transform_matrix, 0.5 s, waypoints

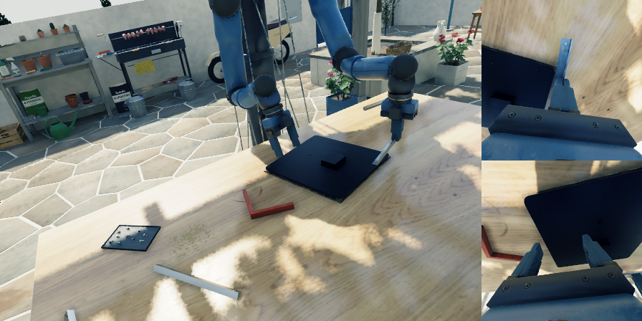R 420 -240 850, 34 7 -94, -21 98 0, 78. L 615 57 849, 1 0 -100, 94 33 1, 1. Base. Camera 1178 -762 1342, -80 36 -49, 48 86 -16
right matrix: -0.915 -0.215 0.341 0.420 -0.203 0.977 0.071 -0.240 -0.348 -0.004 -0.937 0.850; gripper: 0.078
left matrix: -0.333 0.943 0.006 0.615 0.943 0.333 0.003 0.057 0.001 0.007 -1.000 0.849; gripper: 0.001
base: 0.000 0.000 0.000

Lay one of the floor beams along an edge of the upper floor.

right matrix: -0.918 -0.214 0.334 0.420 -0.202 0.977 0.071 -0.239 -0.341 -0.002 -0.940 0.851
left matrix: -0.221 0.975 -0.001 0.615 0.975 0.221 0.001 -0.002 0.001 -0.001 -1.000 0.828; gripper: 0.000
base: 0.000 0.000 0.001
